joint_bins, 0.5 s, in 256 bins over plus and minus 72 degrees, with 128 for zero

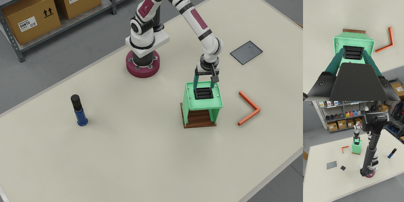R joints -5 18 101 -20 72 -162, 380 33 975, 0 0 -100, 54 84 0, 60. Camera 899 -643 2135, -43 33 -84, 61 79 0

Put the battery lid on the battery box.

128 126 125 126 133 126 191
